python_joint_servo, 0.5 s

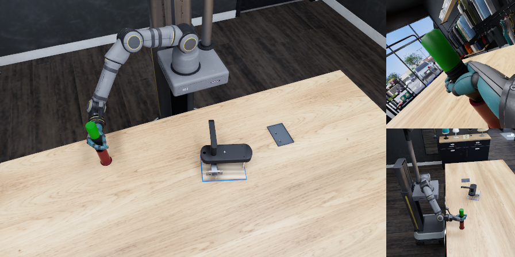R joints 84 67 20 74 95 61 -58, 437 -454 903, 87 49 -7, 50 -87 5, 0, tips 14 42 100, 19 49 102, 4 34 101. Torso joints 504. Base. Camera 1124 -362 1789, -58 22 -79, 35 94 0
arm.servo_j([1.461, 1.163, 0.349, 1.284, 1.656, 1.069, -1.014])
arm.gripper.move(0.000)
arm.move_thumb(0.014, 0.042, 0.100)
arm.move_index(0.019, 0.049, 0.102)
arm.move_middle(0.004, 0.034, 0.101)
torso.move(0.504)
base.move(0.000, 0.000, 0.000)

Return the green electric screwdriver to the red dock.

arm.servo_j([1.455, 1.186, 0.346, 1.266, 1.654, 1.068, -1.023])
arm.move_thumb(0.005, 0.052, 0.095)
arm.move_index(0.018, 0.044, 0.100)
arm.move_middle(0.005, 0.038, 0.104)
